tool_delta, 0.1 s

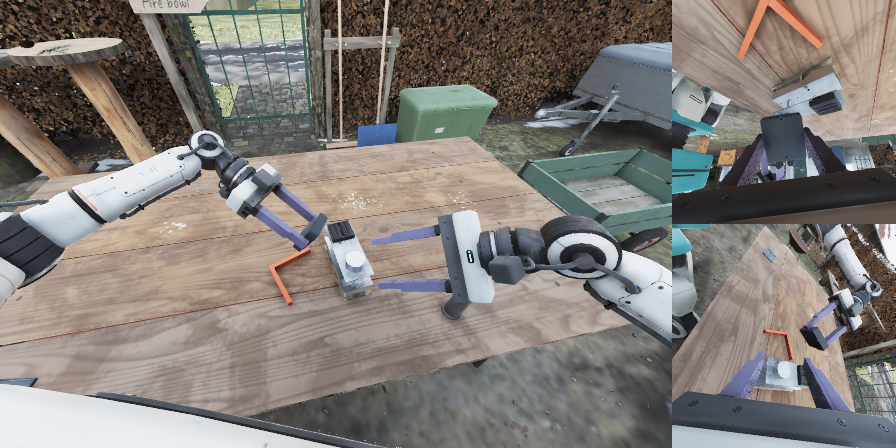R 89 368 241, -76 58 29, -14 -58 80, 70. L -63 388 341, 75 60 -30, 27 13 95, 69. Base. Head 9 47. Camera 587, 0 73 68, 100 0 0

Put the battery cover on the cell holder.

R478491461526474503500 L496516512498523525495 B500500500 E500500
